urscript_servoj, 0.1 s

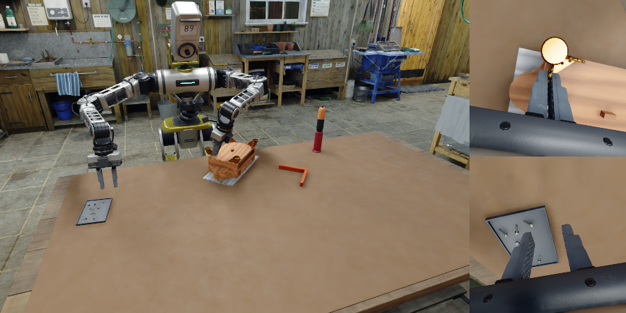R joints 72 54 -75 73 -105 75 -157, 562 -386 829, 24 -2 -97, 7 100 0, 36. L joints 92 19 -100 68 -64 81 -87, 494 48 875, -23 -25 -94, -74 67 0, 4. Torso joints 347. Base. Camera 1610 -195 1407, -86 25 -44, 29 96 0
servoj([1.2618, 0.9469, -1.3118, 1.2794, -1.8372, 1.3006, -2.7399]) # right
rq_move(172) # right
servoj([1.6094, 0.3334, -1.7451, 1.1855, -1.1194, 1.4083, -1.5180]) # left
rq_move(247) # left
set_torso([0.347])
set_base([0.000, 0.000, 0.0000])

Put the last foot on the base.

servoj([1.6053, 0.3312, -1.7455, 1.1840, -1.1208, 1.4050, -1.5180]) # left
rq_move(255) # left
